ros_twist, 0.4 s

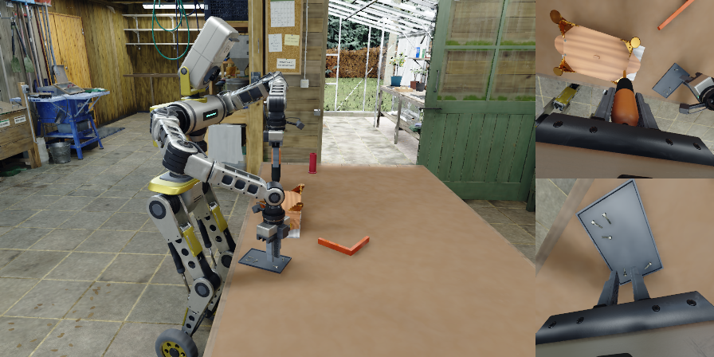R 504 -340 41, 0 1 -100, 29 96 1, 22. L 423 -96 269, 0 0 -100, 29 -96 1, 34. Base. Camera 850 -1301 646, -34 88 -32, 93 36 0

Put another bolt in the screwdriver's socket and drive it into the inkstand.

right_twist: {linear: {x: 0.000, y: 0.000, z: 0.000}, angular: {x: 0.00, y: 0.00, z: 0.00}}
right_gripper: {position: 0.022}
left_twist: {linear: {x: 0.000, y: 0.000, z: -0.028}, angular: {x: 0.00, y: 0.00, z: 0.00}}
left_gripper: {position: 0.024}
cmd_vel: {linear: {x: 0.000, y: 0.000}, angular: {z: 0.000}}
